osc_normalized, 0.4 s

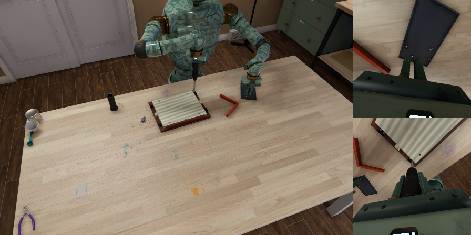R 441 -120 188, 0 0 -100, -50 -86 0, 33. L 571 186 38, 0 0 -100, 35 94 0, 11. Base. Camera 1466 -570 1030, -64 20 -74, 32 95 -1

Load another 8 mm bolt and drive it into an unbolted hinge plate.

[0.008, 0.002, -0.061, 0.000, 0.000, 0.000, 1.00, 0.002, -0.001, -0.110, -0.001, 0.002, 0.013, 0.80, 0.000, 0.000, 0.000]
